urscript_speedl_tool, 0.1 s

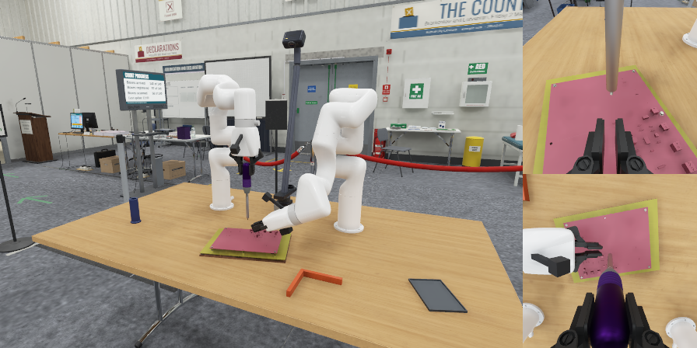R -57 240 1119, 0 100 -2, -94 1 35, 31. L -14 457 1095, -81 43 40, 44 -1 90, 11. Camera 547, 0 23 97, 100 1 0

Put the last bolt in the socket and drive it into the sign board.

speedl(in_tool([0.060, -0.010, 0.041, 0.00, 0.00, 0.00]), a=5) # right
rq_move(255) # right
speedl(in_tool([-0.019, 0.003, -0.039, 0.00, 0.00, 0.00]), a=5) # left
rq_move(223) # left
